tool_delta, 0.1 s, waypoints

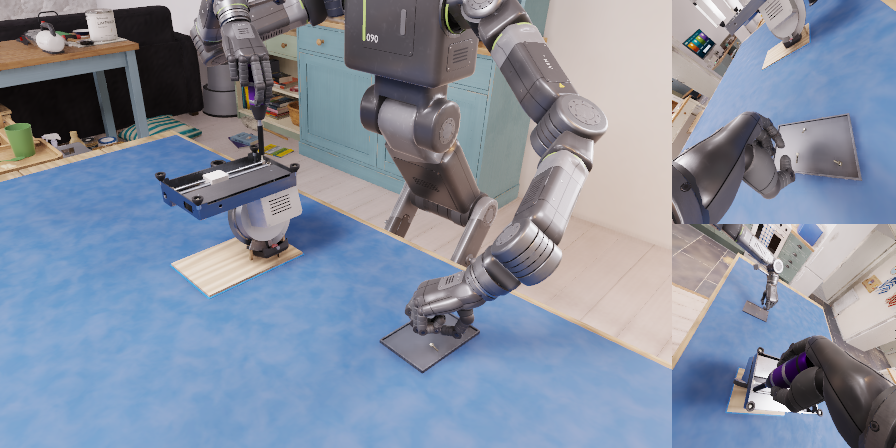R -152 301 1054, 2 100 -1, 42 -2 -91, 28, tips 16 27 125, 24 70 125, 6 70 125, -10 43 56, -22 42 51. L 161 586 684, -3 100 1, 94 3 -35, 4, tips 18 -33 106, 18 -61 107, 6 -43 74, -10 -40 66, -21 -39 59. Base. Camera 621, 0 49 87, 100 0 0

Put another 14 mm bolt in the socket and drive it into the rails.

R500498499500500500485t502533487i498483495m499485495r500500500l500500501 L500500499500500500499t500499500i500501500m500500500r500500500l500500499 B500500500
